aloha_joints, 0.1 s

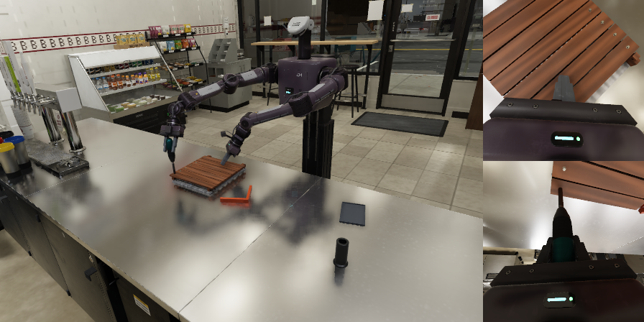R joints 89 12 -131 16 -29 43 100, 815 -256 187, 50 29 -82, -50 87 0, 36. L joints 78 2 -106 73 -39 -26 -63, 567 -146 60, 48 -33 -81, -57 -82 0, 0. Torso joints 717. Base. Camera 1479 1051 751, -60 -68 -42, -73 68 -6
[1.359, 0.040, -1.845, 1.275, -0.685, -0.458, -1.106, 0.00, 1.561, 0.213, -2.289, 0.272, -0.512, 0.749, 1.749, 0.33, 0.717, 0.000, 0.000, 0.000]

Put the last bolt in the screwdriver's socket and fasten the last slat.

[1.351, 0.041, -1.852, 1.269, -0.670, -0.456, -1.113, 0.00, 1.548, 0.206, -2.299, 0.258, -0.501, 0.752, 1.758, 0.24, 0.716, 0.000, 0.000, 0.000]
